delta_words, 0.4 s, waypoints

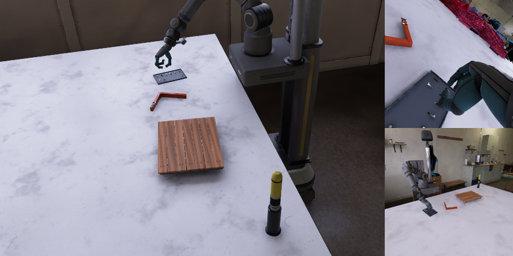R -200 992 1848, 6 98 -20, -91 -2 -41, 5, tips 15 27 91, 15 52 92, 5 37 62. Base. Camera 1802, -4 59 80, 100 6 0

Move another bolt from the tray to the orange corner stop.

R right 2 down 10 away 23 cw 5 tipright 1 close 1t500500500i500499500m500499500 B500500500
